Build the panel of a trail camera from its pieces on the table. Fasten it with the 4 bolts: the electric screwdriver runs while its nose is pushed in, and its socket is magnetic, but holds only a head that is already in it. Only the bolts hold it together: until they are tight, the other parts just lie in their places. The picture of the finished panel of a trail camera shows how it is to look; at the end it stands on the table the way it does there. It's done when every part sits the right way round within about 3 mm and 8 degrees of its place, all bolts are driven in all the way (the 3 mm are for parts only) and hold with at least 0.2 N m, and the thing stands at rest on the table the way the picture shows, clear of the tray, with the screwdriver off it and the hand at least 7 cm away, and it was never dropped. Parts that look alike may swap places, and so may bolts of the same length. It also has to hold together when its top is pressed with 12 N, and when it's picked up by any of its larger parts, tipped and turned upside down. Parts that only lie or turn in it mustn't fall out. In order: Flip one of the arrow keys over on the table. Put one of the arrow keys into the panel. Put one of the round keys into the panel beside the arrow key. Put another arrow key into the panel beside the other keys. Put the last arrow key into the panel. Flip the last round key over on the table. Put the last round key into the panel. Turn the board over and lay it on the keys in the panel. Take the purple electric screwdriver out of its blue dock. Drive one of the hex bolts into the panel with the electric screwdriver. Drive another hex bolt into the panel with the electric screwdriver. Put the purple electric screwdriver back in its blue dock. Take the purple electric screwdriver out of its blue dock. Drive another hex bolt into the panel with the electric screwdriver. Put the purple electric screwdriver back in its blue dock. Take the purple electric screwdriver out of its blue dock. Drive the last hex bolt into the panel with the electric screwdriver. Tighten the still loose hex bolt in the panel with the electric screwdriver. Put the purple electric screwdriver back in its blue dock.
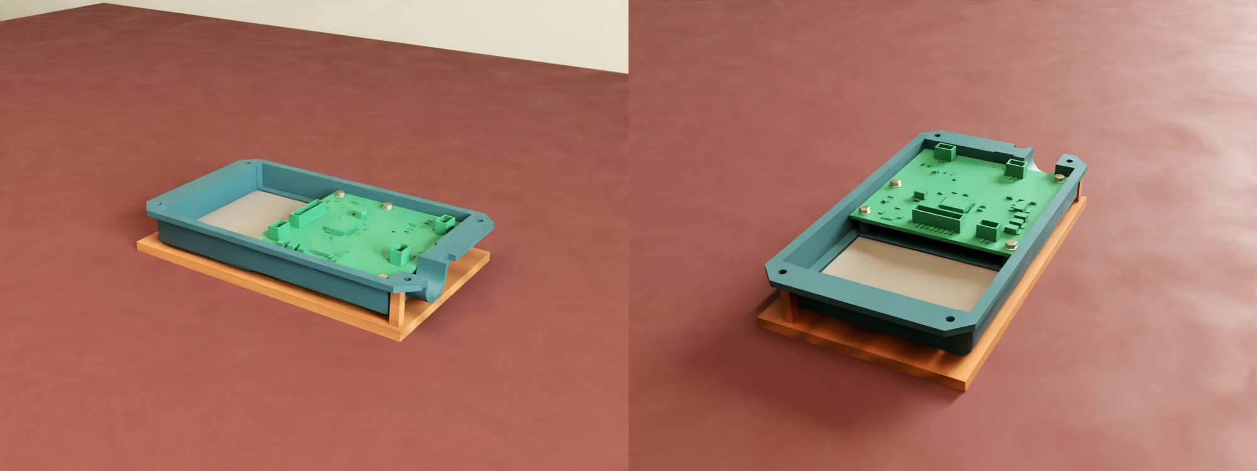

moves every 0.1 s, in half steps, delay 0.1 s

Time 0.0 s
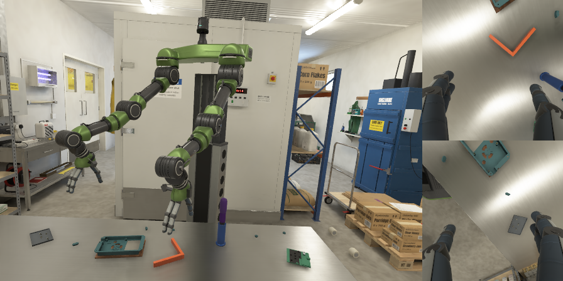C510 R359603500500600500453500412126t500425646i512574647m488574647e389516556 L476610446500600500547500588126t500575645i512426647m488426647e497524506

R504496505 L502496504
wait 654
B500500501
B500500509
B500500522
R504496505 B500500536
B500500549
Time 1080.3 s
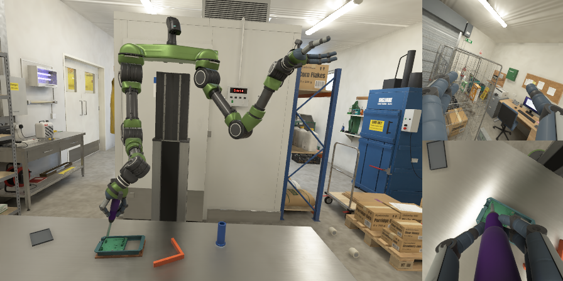C510 R399623477476596516574507566018t500482645i512518646m488517646e393553558 L607443475579477443439475425118t500568645i512433646m488433647e539532551

hold
hold
hold
hold
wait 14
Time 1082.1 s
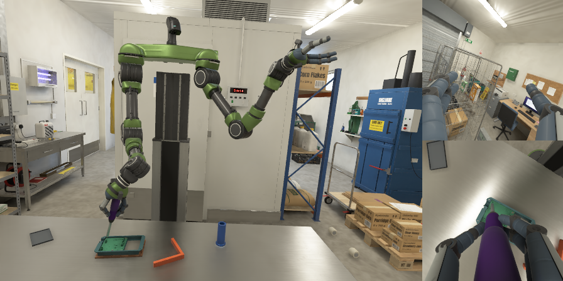C510 R399623477476596516574507566018t500482645i512518646m488517646e393553558 L607443475579477443439475425118t500568645i512433646m488433647e539532551

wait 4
R499500504
R497504508
R496510509
R496512509
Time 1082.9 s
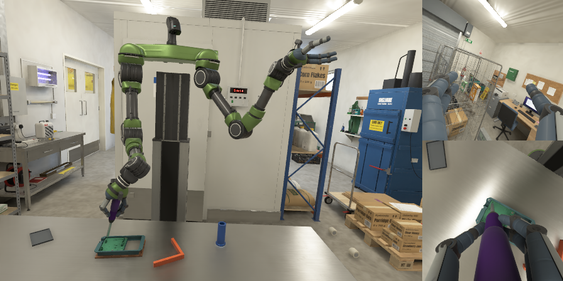C510 R399624478476596516574507566018t500482645i512518646m488517646e393553558 L607443475579477443439475425118t500568645i512433646m488433647e539532551

R494510508m500476489
R495506506
hold
R498502503
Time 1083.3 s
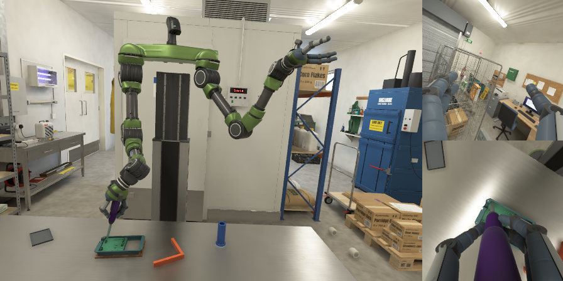C510 R399626478476596516574507566018t500482644i512518646m488517646e393553559 L607443475579477443439475425118t500568645i512433646m488433647e539532551

hold
hold
R497500500498500499500
R496498502498500496500
R495498504496500495500
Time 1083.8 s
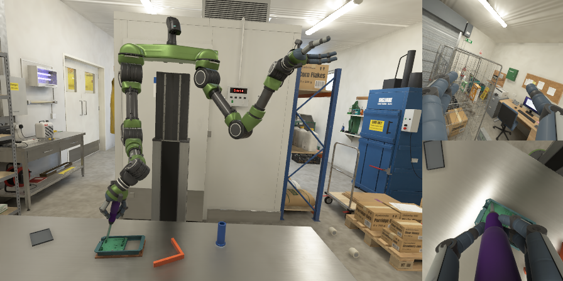C510 R399627478476596516574507566018t500482644i512518646m488517646e393553559 L607443475579477443439475425118t500568645i512433646m488433647e539532551

R494496505496500495500
R488496509493500490500
R481494516489500484500
R470492523486500479500
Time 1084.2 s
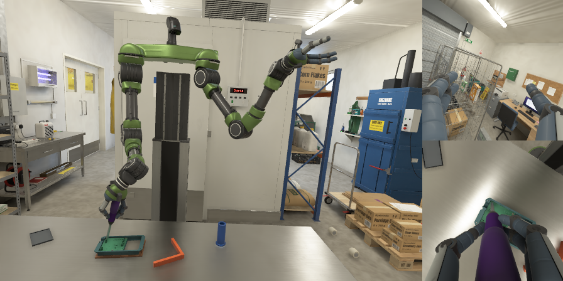C510 R398627479479597515575506566018t500482644i512518646m488517646e391554561 L607443475579477443439475425118t500568645i512433646m488433647e539532551

R462490527484498475500
R456490529483498472500
R457490528482498471500
R464492525485500476500
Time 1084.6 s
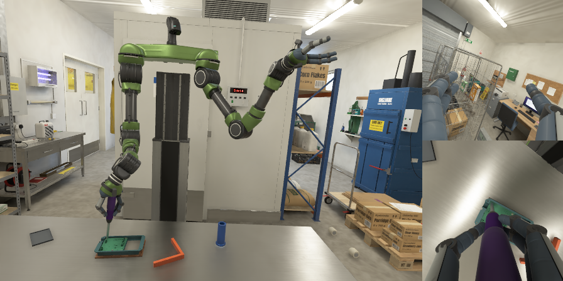C510 R393626482492599507575502566018t500482644i512518646m488517646e385558572 L607443475579477443439475425118t500568645i512433646m488433647e539533551

R473494520488500483500
R483496512
hold
R495496504498500499500
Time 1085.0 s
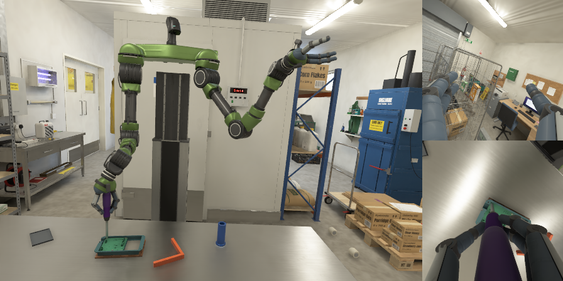C510 R389625485503600499575498567018t500482644i512518647m488517646e381559581 L607442475579477443439475425118t500568645i512433646m488433647e539532551

hold
hold
hold
Ri500476489
hold
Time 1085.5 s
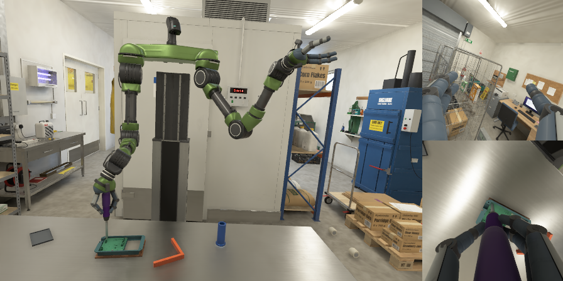C510 R388625485504600499575498567018t500482644i512518646m488517646e381559582 L607443475579477443439475425118t500568645i512433646m488433647e539532551

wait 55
R499498502
R499500502
R498504503
R498508503
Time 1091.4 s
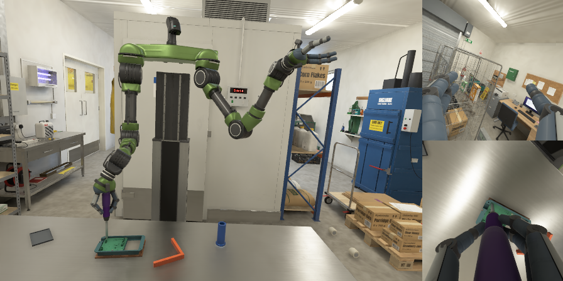C510 R388625485504600499575498567018t500482644i512518646m488517646e381559582 L607443475579477443439475425118t500568645i512433646m488433647e539532551

R498510503
R498514503
hold
R498512503
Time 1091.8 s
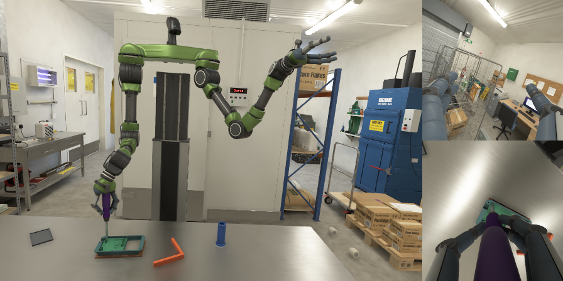C510 R388626485504600498575498567018t500482644i512518646m488517646e381559582 L607443475579477443439475425118t500568645i512433646m488433647e539532551

hold
hold
R498508503t500527486
hold
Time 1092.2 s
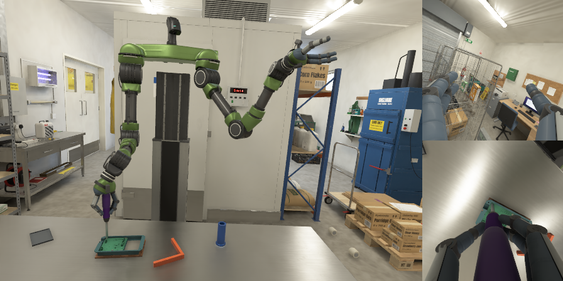C510 R388627485504600498575498567018t500482644i512518646m488517646e381559582 L607443475579477443439475425118t500568645i512433646m488433647e539532551

R498508503
hold
R498508503
hold
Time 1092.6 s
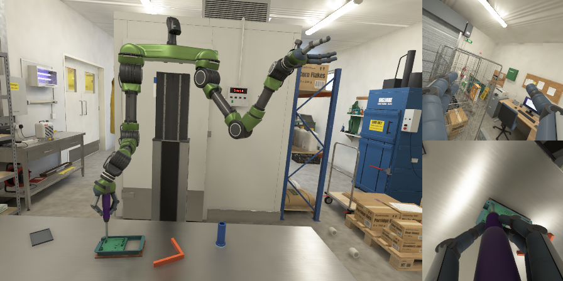C510 R388627485504600499575498567018t500482644i512518646m488517646e381559581 L607443475579477443439475425118t500568645i512433646m488433647e539532551

R496510505
hold
hold
hold
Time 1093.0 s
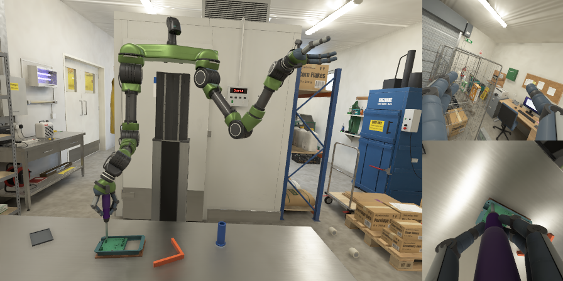C510 R388627485504600499574498567018t500482644i512518646m488517646e381559581 L607443475579477443439475425118t500568645i512433646m488433647e539532551

L496498502
R498510503
hold
hold
